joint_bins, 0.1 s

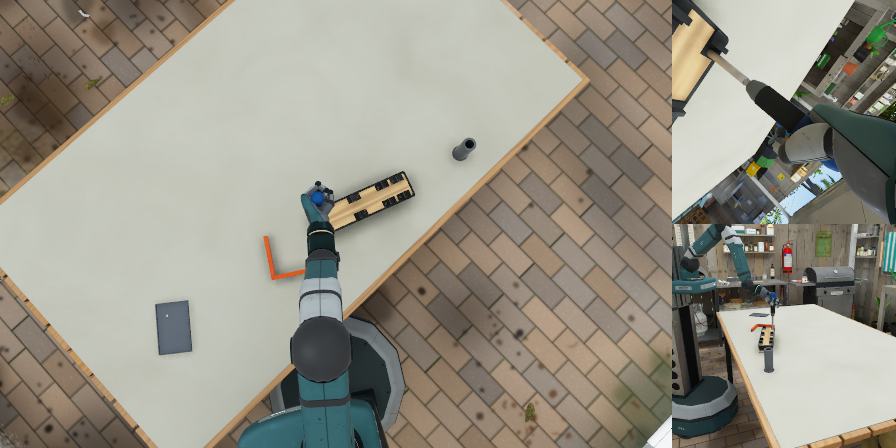R joints 9 46 117 -51 -92, 663 -132 210, 64 -71 -28, 67 70 -26, 0, tips 36 63 103, 20 35 71, 5 36 68. Torso joints 710. Base. Camera 432 -86 1386, 11 -3 -99, -22 -98 1

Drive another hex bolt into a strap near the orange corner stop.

128 128 128 128 128 0 128 128 128 128 128 128 128 128 128 128 128 128 128
